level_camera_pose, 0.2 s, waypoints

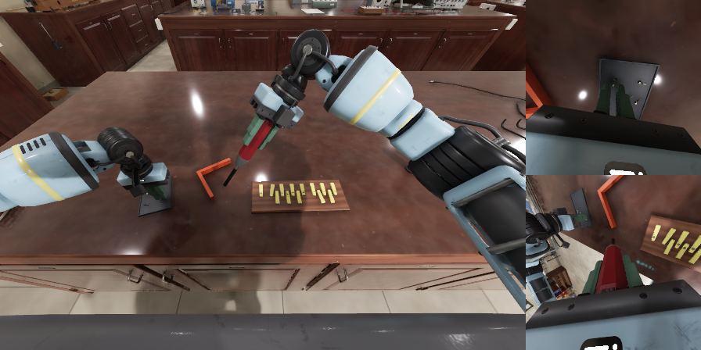R -21 286 347, -55 81 -22, 75 59 30, 33. L -331 484 321, 0 100 0, -98 0 -19, 11. Base. Head 0 50. Camera 507, 0 77 64, 100 0 0
R495571337445581478575559530033 L417621330500600500402500481011 B500500500 E500500

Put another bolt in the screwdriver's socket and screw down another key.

R495571337445581478575559530000 L417622330500600500402500481011
